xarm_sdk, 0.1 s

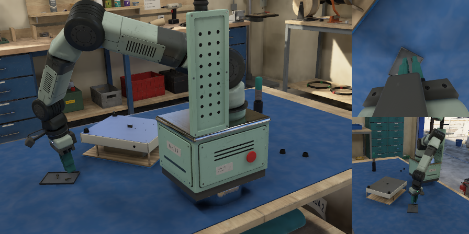R 318 347 44, 2 -16 -99, -99 -11 0, 14. Camera -847 588 608, 82 -46 -34, -50 -86 -5
arm.set_servo_cartesian([318.0, 347.0, 44.3, -179.9, -9.1, -83.6])
arm.set_gripper_position(123)

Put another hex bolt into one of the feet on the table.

arm.set_servo_cartesian([317.3, 348.7, 43.5, -180.0, -14.4, -82.3])
